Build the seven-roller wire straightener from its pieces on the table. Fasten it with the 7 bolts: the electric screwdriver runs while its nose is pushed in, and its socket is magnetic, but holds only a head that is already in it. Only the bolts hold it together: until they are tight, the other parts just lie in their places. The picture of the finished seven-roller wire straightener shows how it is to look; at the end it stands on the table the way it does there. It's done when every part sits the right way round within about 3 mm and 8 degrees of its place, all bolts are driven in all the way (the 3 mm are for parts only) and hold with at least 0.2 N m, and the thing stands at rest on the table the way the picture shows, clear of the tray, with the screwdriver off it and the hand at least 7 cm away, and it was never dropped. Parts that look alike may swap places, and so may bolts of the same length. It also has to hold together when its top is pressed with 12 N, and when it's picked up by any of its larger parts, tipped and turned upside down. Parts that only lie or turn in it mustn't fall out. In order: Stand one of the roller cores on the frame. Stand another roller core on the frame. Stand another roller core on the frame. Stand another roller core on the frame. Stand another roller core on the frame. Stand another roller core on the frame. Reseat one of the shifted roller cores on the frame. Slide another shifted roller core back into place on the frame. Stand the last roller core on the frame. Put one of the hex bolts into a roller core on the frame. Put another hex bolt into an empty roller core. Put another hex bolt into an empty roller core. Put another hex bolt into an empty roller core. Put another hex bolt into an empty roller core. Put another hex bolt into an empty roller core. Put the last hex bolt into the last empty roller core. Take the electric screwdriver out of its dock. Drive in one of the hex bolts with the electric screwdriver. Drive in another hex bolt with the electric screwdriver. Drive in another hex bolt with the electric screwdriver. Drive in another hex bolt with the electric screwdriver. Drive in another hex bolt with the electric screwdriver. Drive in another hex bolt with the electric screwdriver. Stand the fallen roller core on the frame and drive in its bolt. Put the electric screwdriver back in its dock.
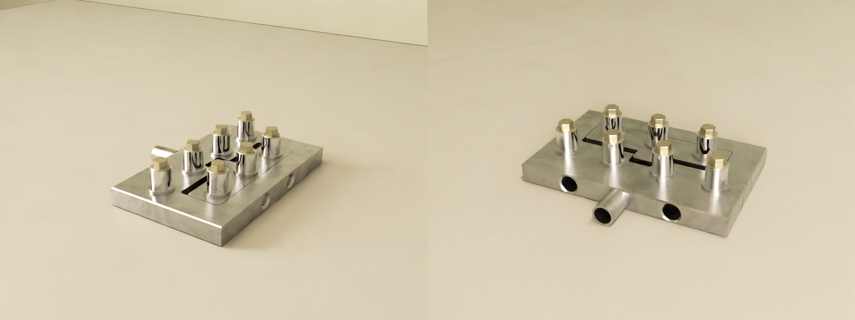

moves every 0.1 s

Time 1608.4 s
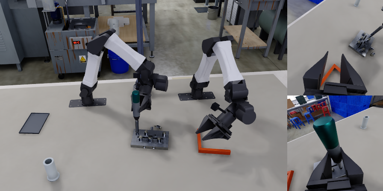C535 R487673463470541414404489527030 L550684440431564465458505591040

R499499500500500500500 L487500511486521493500
R499495500498501500500 L486504513485523492500
R499491499497501500500 L485505514484524492500
R499486499 L485505514483525493500
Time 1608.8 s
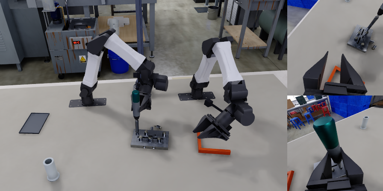C535 R487672463471540413404489527030 L547684442430565470477519595040

R498481499 L485505514482525493500
R498476499496500501500 L486505514482525493500
R498473500 L486504514482525494500
R498474500495500502500 L487504514482525494500
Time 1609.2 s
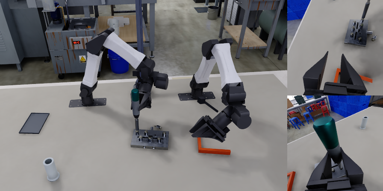C535 R487670462471541414404490528030 L543685444429565474497534594040

R497475499 L487504514482525495496
R496476498495501503500 L487504514482525495500
R491476494495503503500 L487504514482525495500
R482477486495506503500 L487504514482525496500
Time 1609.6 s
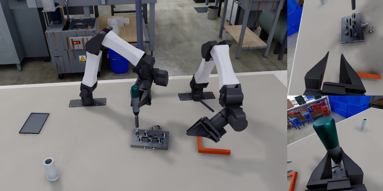C535 R487666462471541414404490528030 L540686447427566479519548586036

R470477477495510503500 L487505514482525496500
R457477469495515503500 L488505515482525496500
R448478464495517503500 L489505514482525497500
R442479464495519504500 L490505514481525497500
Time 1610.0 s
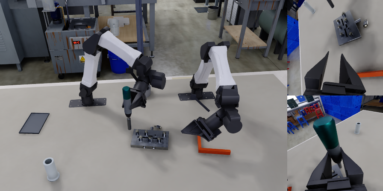C535 R479662456461541417408490538030 L536687450426566485539560570036

R438479465495519504500 L490505514482525497500
R436479468495519505500 L490505514482525498500
R434478471495519505500 L490505514482525498500
R433478474495519505500 L491505514482525498500
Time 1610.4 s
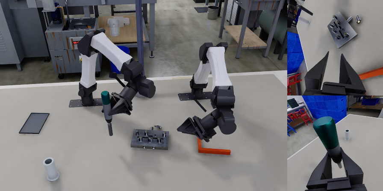C535 R457660444443541429420490559030 L532689454426566491556569546036

R432479478495519505500 L491505514481525499500
R431479481494520505500 L491505514481524499500
R432479485494519506500 L491506514481524499496
R435479489495518506500 L492505513481524499500
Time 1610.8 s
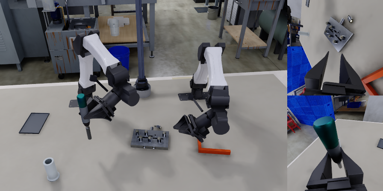C535 R436658438428540443434489575030 L529690457425566497564574520032

R443478492495516506500 L492505513481525500500
R455480495495512506500 L492504512481525500500
R470482497495508506500 L492504512481525500500
R483484499 L492505512481525501500
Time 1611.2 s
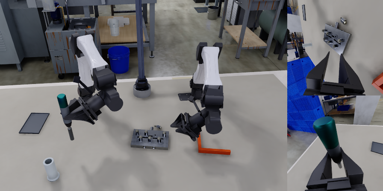C535 R420656436420539454446489583030 L526691461425566502566575493032

L493505513481525501500
L493505513481525501500
L493504513481524502500
L493504513481524502500
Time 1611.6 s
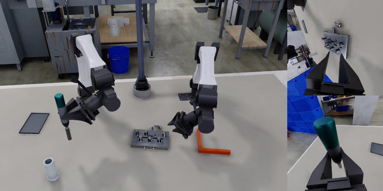C535 R419655436420539455447489584030 L523693464426566508561572466032

L494503513481524502500
L494503512480525503500
L494504512480525503500
L494505512481525503500
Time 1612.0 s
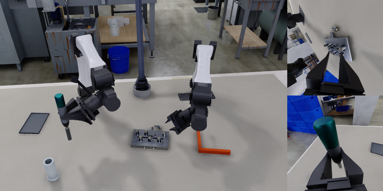C535 R419655436420539455447489584030 L521694468426566513549565442032

L494505512481525503497
L495504511481524504500
L495504512481524504500
L495504512481524505500
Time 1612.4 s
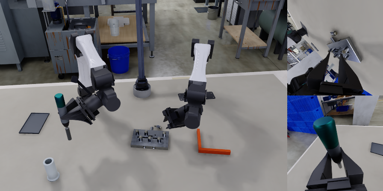C535 R419655436420539455447489584030 L519695471428566518532556423029

L495504511480525505500
L495504511480525505500
L495504511480525506500
L495504511481525506500
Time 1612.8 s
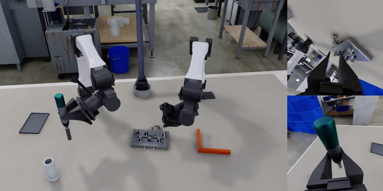C535 R419655436420539455447489584030 L517696475429566523511543410029

L495504511481525506500
L495504510481525507500
L496504511481525507500
L496504511481524507500
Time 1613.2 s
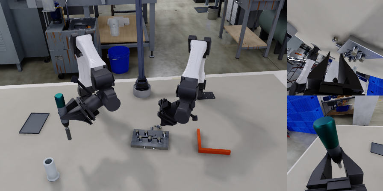C535 R419655436420539455447489584030 L515698479431566528488528405029

L496504511482524508500
L496505510482524508500
L496508508484522507497
L497511507486519506500
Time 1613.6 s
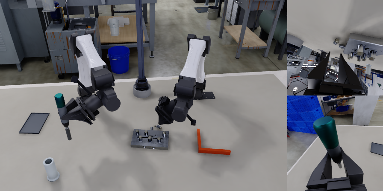C535 R419655436420539455447489584030 L514699482433566533466512407029

L498514505489514505500
L499515502491510504500
L498513498
L498509496
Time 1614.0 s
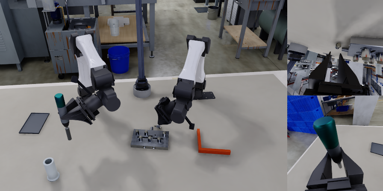C535 R419655436420539455447489584030 L514703485434566536456505410026

L498506495496502501500
hold
hold
hold
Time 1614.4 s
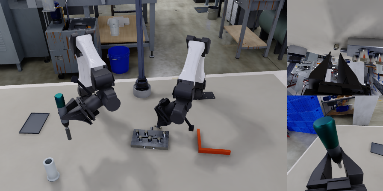C535 R419655436420539455447489584030 L513704484434566535455502411026

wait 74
L500503499
L500505499
L499509499
L499513500
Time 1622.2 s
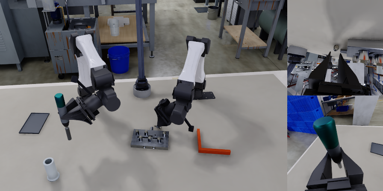C535 R419655436420539455447489584030 L513706484434566535455502411026

L499516500
L499516499
L499514498
hold
